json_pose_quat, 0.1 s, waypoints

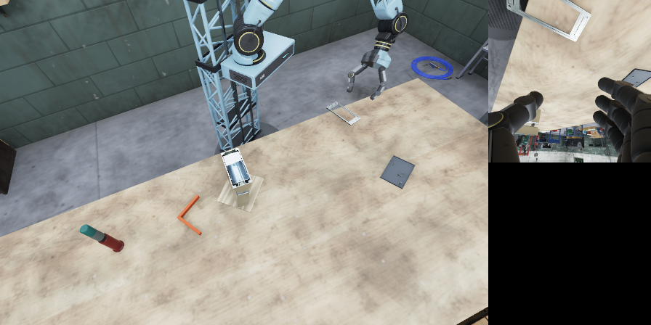R 585 157 203, 5 -58 -81, 99 10 -1, 83, tips 0 -54 176, 30 51 178, 0 52 178, -30 52 178. Base. Camera 770 -830 970, -42 39 -82, 78 62 -10
{"arm": {"position": [0.585, 0.157, 0.203], "rotation": [0.223, 0.635, 0.709, -0.210], "gripper": 0.083, "thumb": [0.000, -0.054, 0.176], "index": [0.030, 0.051, 0.178], "middle": [0.000, 0.052, 0.178], "ring": [-0.030, 0.052, 0.178]}, "base": [0.000, 0.000, 0.000]}

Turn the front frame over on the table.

{"arm": {"position": [0.577, 0.188, 0.185], "rotation": [0.261, 0.448, 0.812, -0.268], "gripper": 0.054, "thumb": [0.000, -0.034, 0.173], "index": [0.030, 0.041, 0.177], "middle": [0.000, 0.041, 0.177], "ring": [-0.030, 0.042, 0.177]}}
